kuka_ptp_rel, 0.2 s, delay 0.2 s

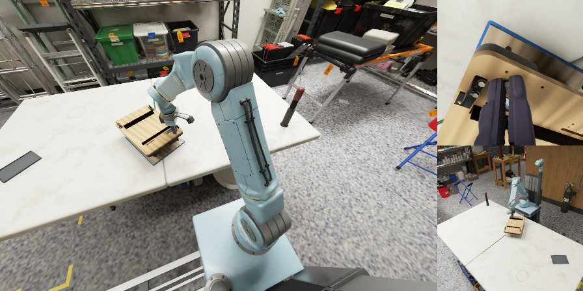R joints -11 29 15 99 -26 62 -57, 531 190 109, 0 1 -100, -94 33 0, 4. Torso joints 378. Base. Camera 11 159 600, 59 -21 -78, -34 -94 0

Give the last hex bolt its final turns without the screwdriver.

PTP_REL {A1 -2.92, A2 0.00, A3 -4.17, A4 -0.21, A5 2.88, A6 0.01, A7 15.47}
GRIP(0.1)
